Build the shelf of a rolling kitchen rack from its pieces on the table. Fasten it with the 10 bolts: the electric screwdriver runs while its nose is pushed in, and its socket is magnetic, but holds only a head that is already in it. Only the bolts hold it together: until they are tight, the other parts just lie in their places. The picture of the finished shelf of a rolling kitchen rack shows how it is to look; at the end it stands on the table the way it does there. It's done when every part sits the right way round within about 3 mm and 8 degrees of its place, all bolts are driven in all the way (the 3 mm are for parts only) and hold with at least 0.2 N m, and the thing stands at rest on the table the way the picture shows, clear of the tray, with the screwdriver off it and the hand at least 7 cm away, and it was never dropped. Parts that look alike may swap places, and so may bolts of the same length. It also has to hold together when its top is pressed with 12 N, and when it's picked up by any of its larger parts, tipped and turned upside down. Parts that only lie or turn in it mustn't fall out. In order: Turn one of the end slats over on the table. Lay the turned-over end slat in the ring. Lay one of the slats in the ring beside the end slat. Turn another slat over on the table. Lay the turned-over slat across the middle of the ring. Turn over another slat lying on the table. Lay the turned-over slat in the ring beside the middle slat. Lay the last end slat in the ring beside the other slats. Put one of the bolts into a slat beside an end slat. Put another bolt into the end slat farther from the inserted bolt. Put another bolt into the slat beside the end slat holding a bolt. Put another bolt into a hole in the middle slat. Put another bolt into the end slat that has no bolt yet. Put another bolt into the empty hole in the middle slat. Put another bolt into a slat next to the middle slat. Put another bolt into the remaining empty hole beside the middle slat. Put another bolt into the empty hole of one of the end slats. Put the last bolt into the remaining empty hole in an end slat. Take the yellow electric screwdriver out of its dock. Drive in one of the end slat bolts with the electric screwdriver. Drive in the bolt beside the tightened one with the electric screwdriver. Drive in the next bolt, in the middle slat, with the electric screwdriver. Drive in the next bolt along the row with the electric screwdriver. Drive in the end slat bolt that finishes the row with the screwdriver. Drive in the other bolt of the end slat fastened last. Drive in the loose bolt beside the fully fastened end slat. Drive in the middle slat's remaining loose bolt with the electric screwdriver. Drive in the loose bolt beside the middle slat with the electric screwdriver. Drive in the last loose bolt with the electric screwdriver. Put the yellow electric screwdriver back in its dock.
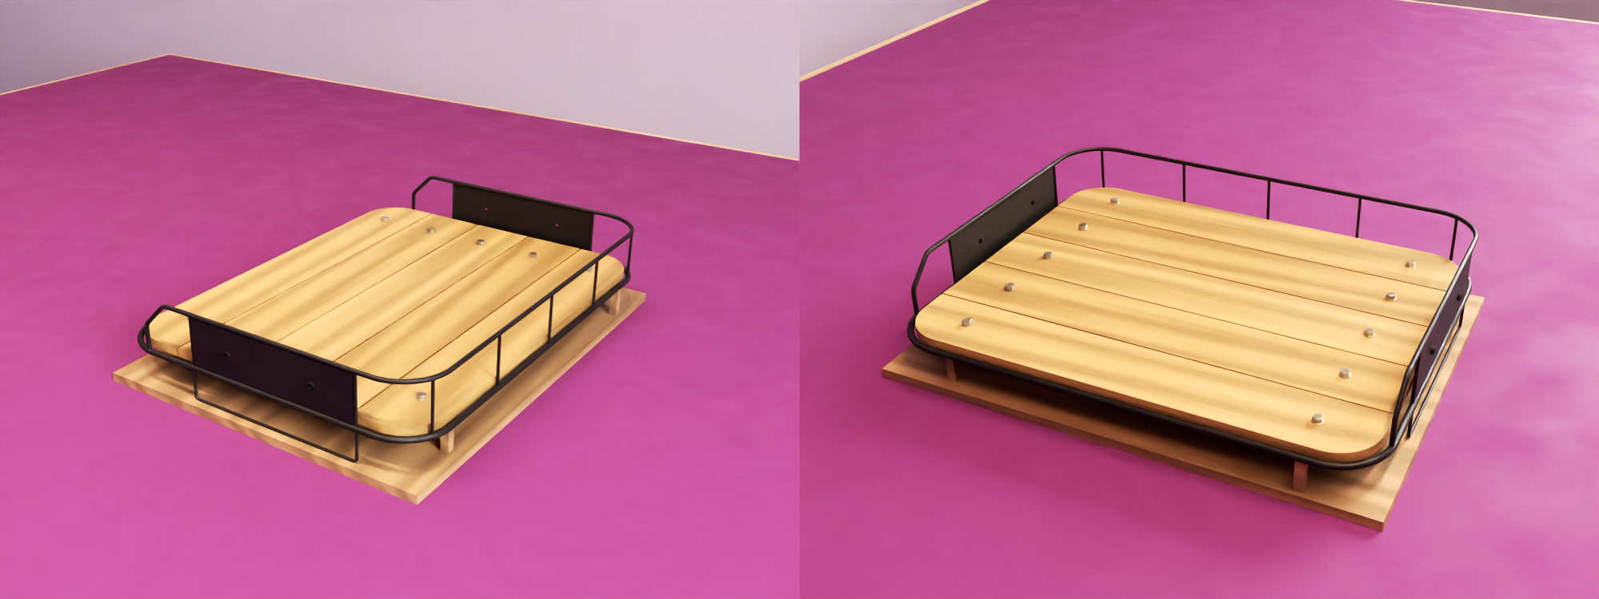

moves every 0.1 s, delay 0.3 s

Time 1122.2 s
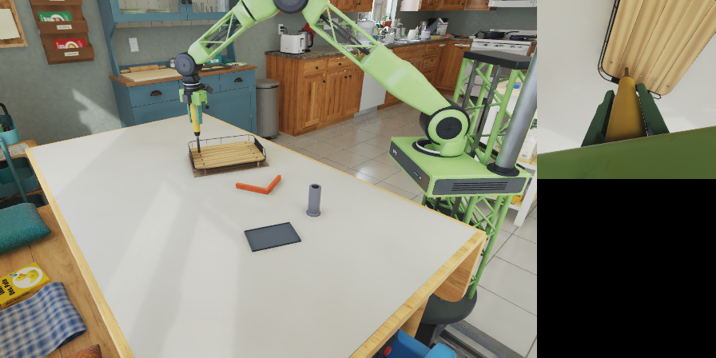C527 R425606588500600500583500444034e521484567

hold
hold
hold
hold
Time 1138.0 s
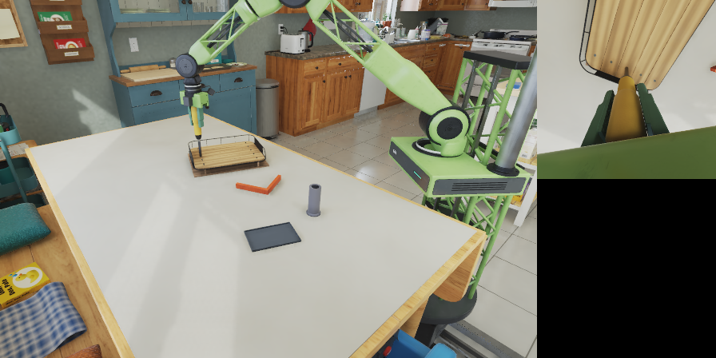C527 R428605577501600500583499444034e523480560

R506495483
R507498478
R507499478
R505500486
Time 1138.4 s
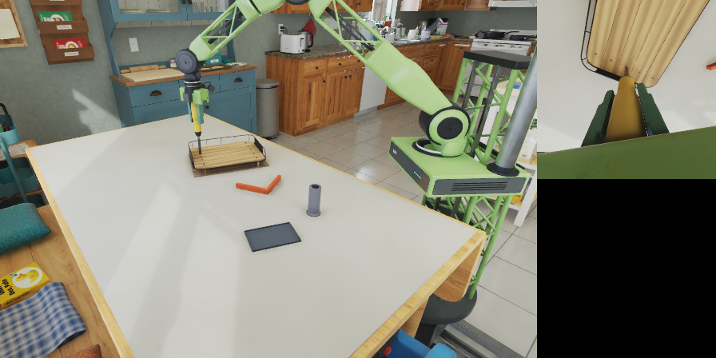C527 R429602575500600500583500444034e525477559

R502501494
hold
R500501499
hold
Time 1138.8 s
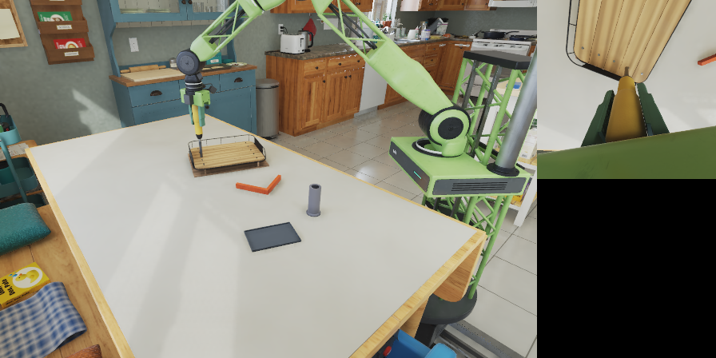C527 R431601567500600500583500444034e527474554

hold
hold
hold
hold
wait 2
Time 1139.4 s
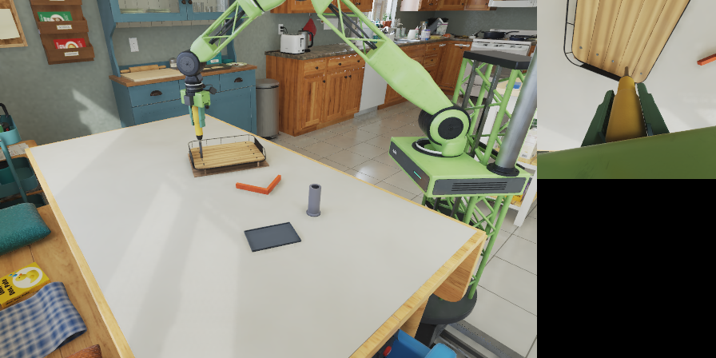C527 R431602566500600500583500444034e526474554

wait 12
R501499499
R501499498
hold
hold
hold
hold
hold
hold
hold
hold
hold
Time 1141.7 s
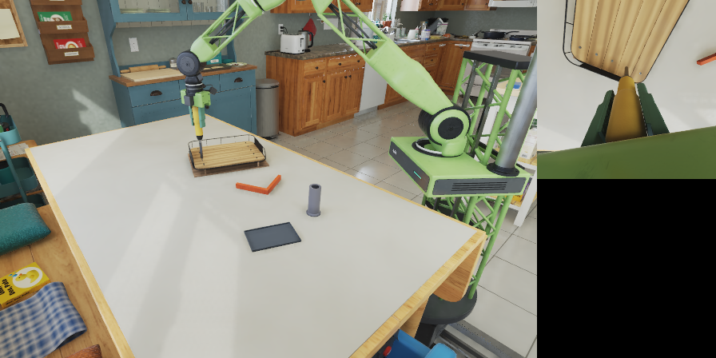C527 R432602566500600500583500444034e526474554

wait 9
R500500500
R500503500
R500504500
R500503500
R500503500
R500504500
R500505500
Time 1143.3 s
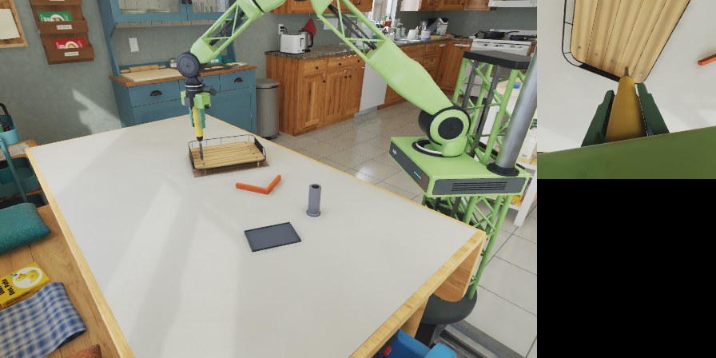C527 R432603566500600500583500444034e526475554

hold
R500504500
R500505500
hold
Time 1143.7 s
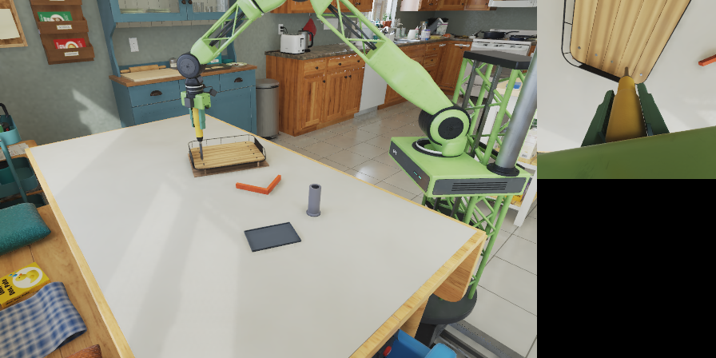C527 R432604566500600501583500444034e526475554

R500504500
R500505500
hold
R500505500
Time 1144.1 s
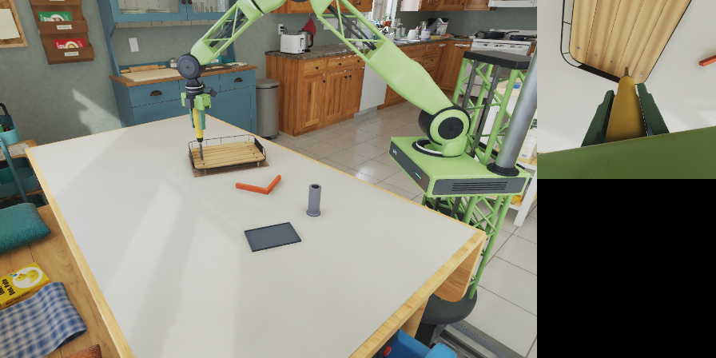C527 R432605566500600500583500444034e525475554

hold
R500505500
hold
R499506500
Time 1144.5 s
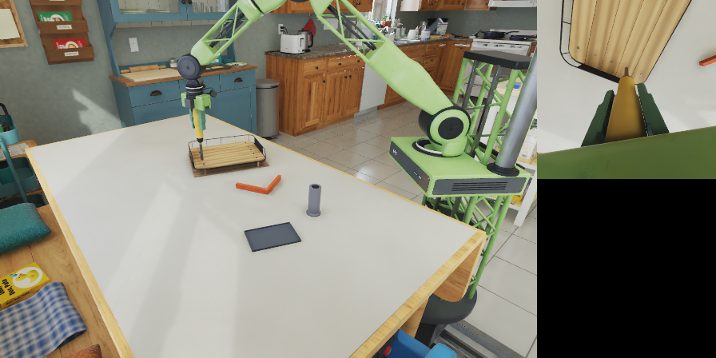C527 R432605566500600500583500444034e525476554

hold
hold
hold
R500505500
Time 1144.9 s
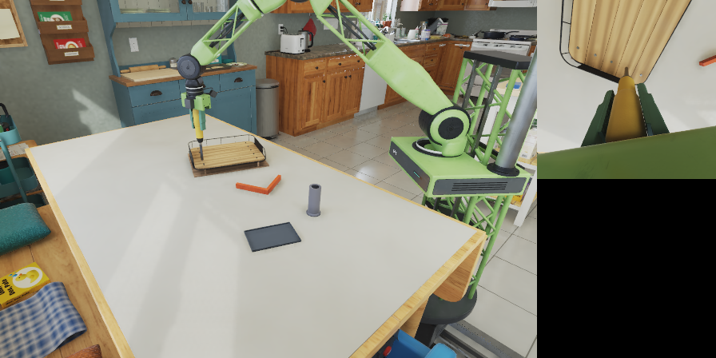C527 R432605566500600500583500444034e525476554

hold
R500506500
hold
hold
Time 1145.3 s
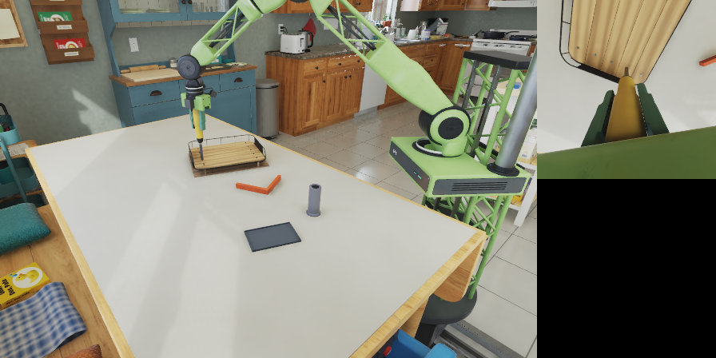C527 R432605566500600500583500444034e525476554

hold
R500506500
hold
hold
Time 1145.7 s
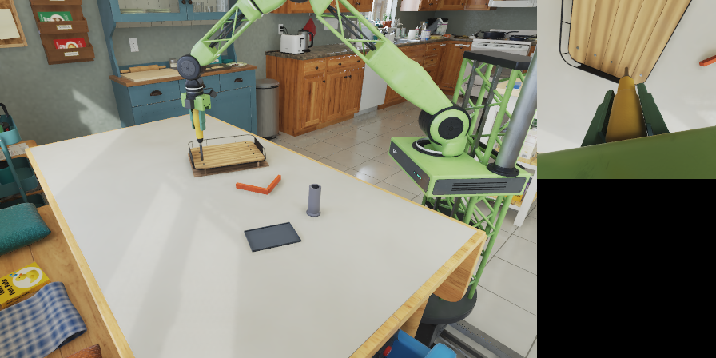C527 R432605566500600500583500444034e525476554

hold
hold
R499506500
hold
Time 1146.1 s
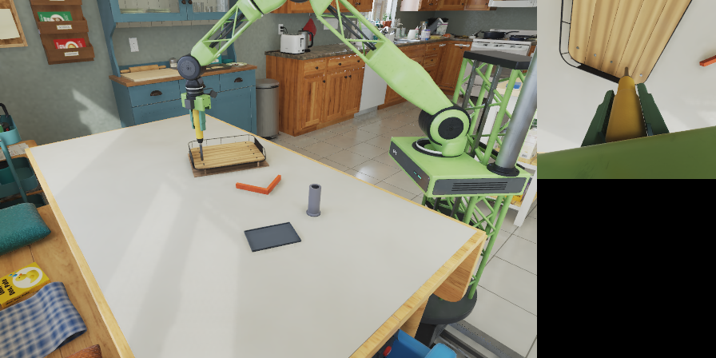C527 R432605566500600500583500444034e525476554

hold
R500506500
hold
hold
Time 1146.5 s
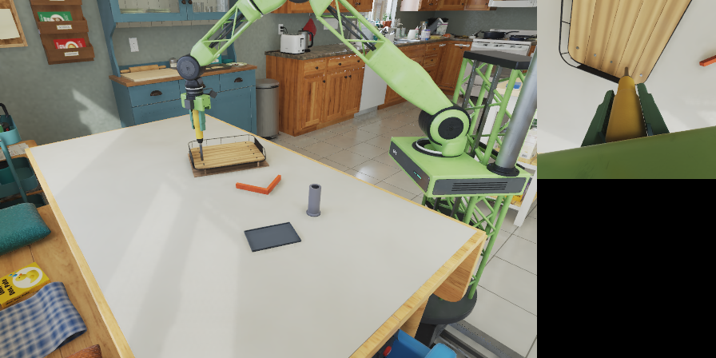C527 R432606566500600500583500444034e525476554

hold
hold
hold
R500506500
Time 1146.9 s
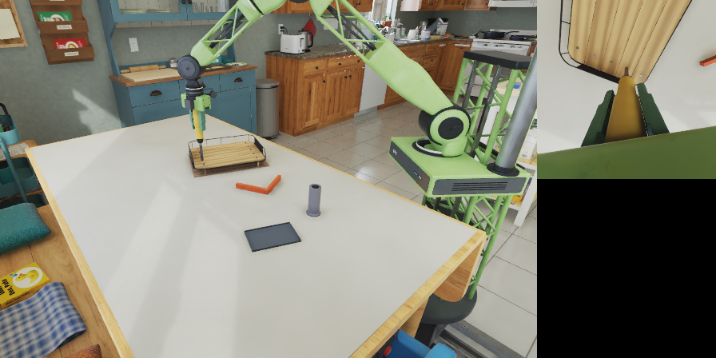C527 R432606566500600500583500444034e525476554

hold
hold
hold
hold
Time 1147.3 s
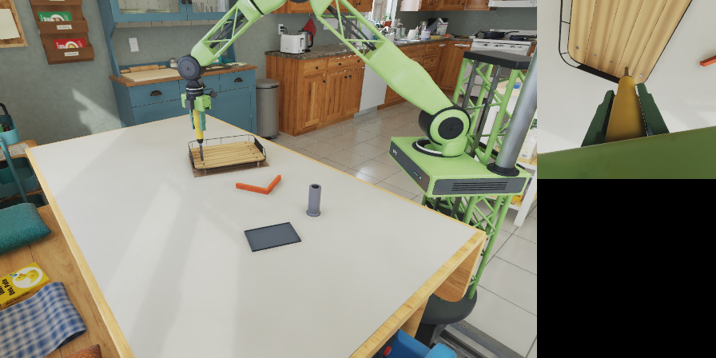C527 R432606566500600500583500444034e525476554

R500506500
hold
hold
hold
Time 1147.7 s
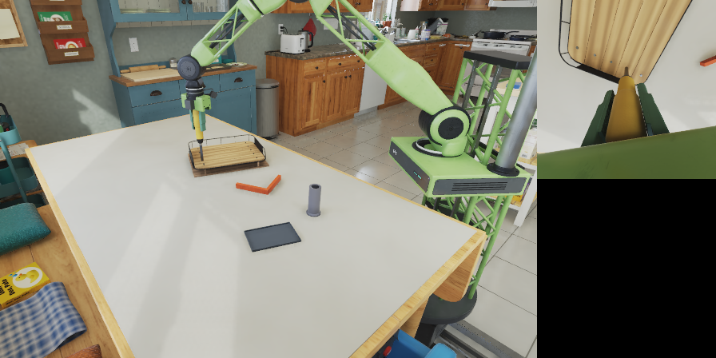C527 R432606566500600500583500444034e525476554

hold
R500506500
hold
hold
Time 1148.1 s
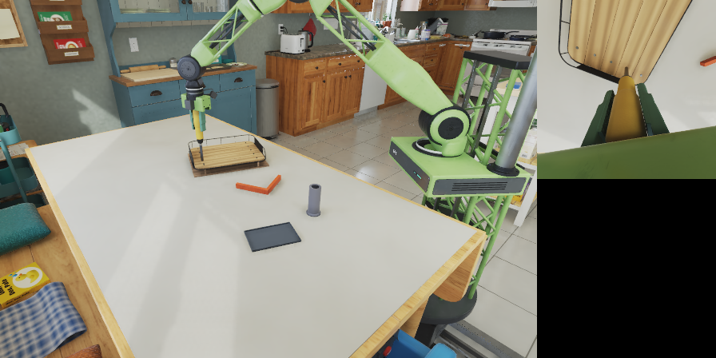C527 R432606566500600500583500444034e525476554

hold
hold
hold
hold
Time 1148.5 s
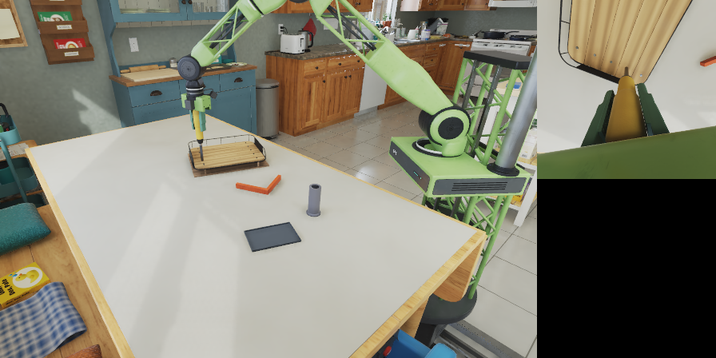C527 R432606566500600500583500444034e525476554

hold
hold
hold
hold
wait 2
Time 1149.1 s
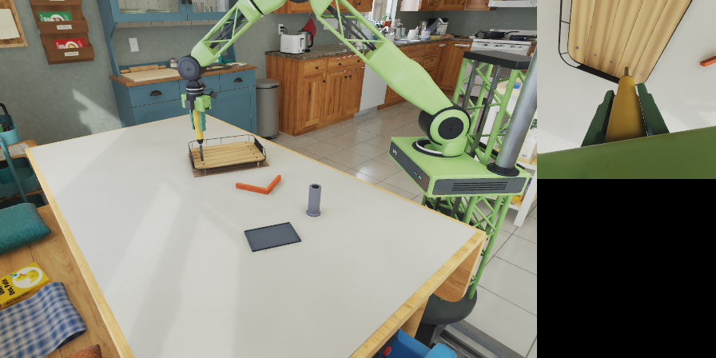C527 R432606566500600500583500444034e525476554

hold
hold
hold
hold
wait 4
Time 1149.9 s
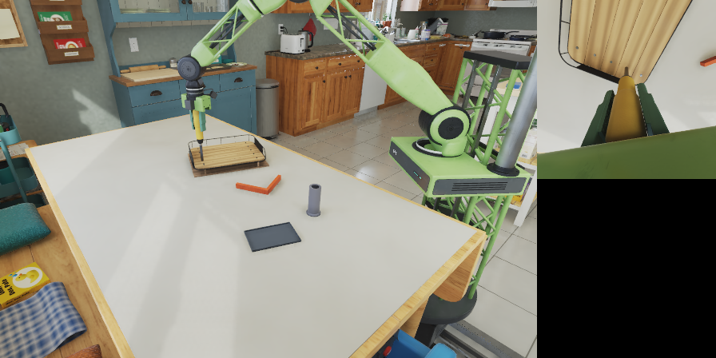C527 R432606566500600500583500444034e525476554

hold
hold
hold
hold
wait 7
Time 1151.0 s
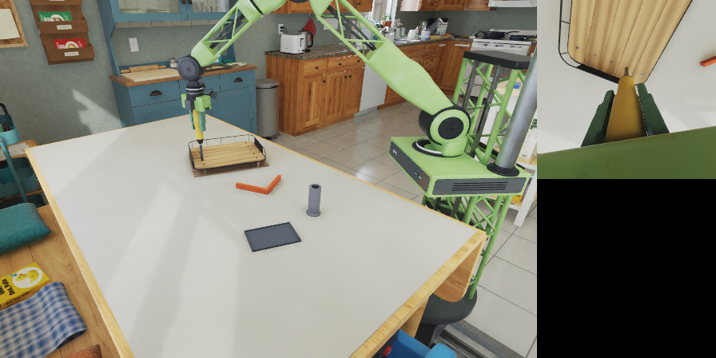C527 R432606566500600500583500444034e525476554

hold
hold
hold
hold
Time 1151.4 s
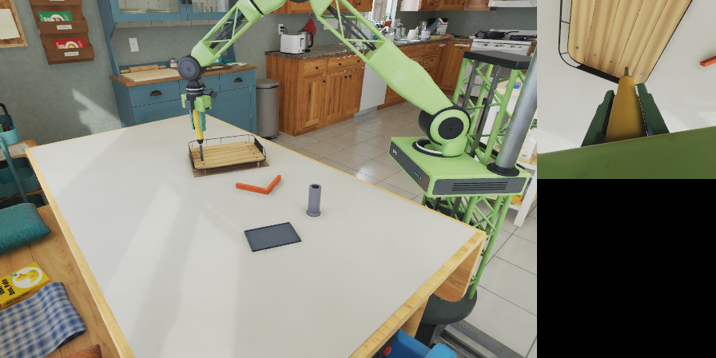C527 R432606566500600500583500444034e525476554

hold
hold
hold
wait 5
R500505500
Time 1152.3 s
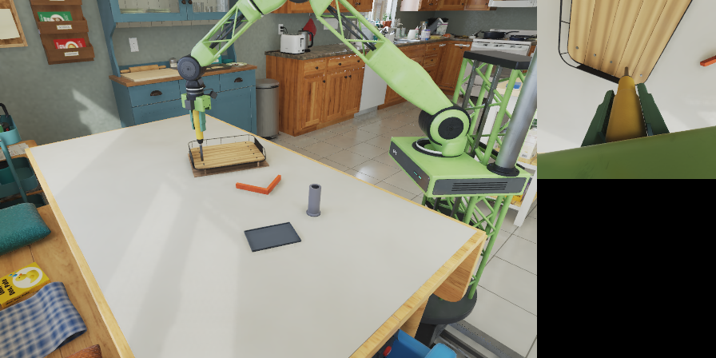C527 R432606566500600500583500444034e525476554

R500502500
R500498500
R500494500
R500491499
R501488498
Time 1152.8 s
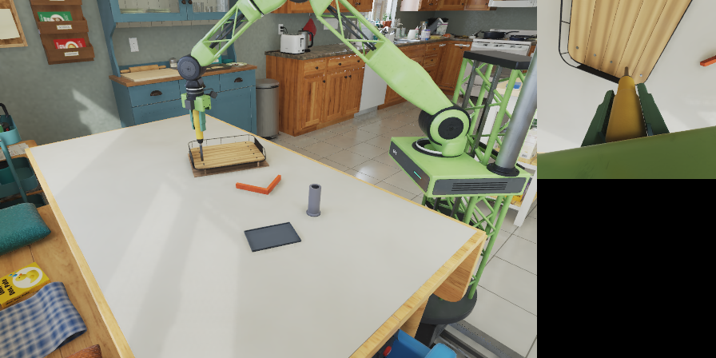C527 R432605566500600500583500444034e525476554

R503488490
R505493481
R506497476
R507500478
